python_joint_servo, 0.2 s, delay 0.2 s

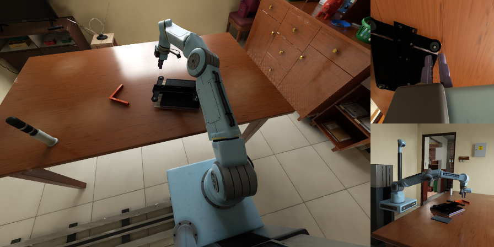R joints 4 65 37 40 -42 93 -113, 753 137 138, -2 32 -95, 98 17 4, 11. Torso joints 435. Base. Camera 8 168 649, 52 -13 -84, -24 -97 0
arm.servo_j([0.078, 1.132, 0.640, 0.690, -0.740, 1.630, -1.980])
arm.gripper.move(0.011)
torso.move(0.435)
base.move(0.000, 0.000, 0.000)

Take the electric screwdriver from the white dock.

arm.servo_j([0.054, 1.121, 0.583, 0.646, -0.707, 1.682, -2.021])
torso.move(0.483)
